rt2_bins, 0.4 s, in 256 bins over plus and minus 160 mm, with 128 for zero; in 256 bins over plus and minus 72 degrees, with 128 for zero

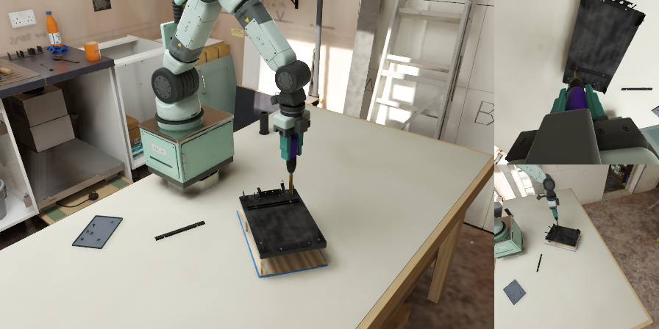R 434 10 250, 0 0 -100, -17 -99 0, 34. Camera 1074 -875 838, -59 64 -50, 75 66 -3

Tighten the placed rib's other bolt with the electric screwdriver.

0 128 128 111 128 128 128 189
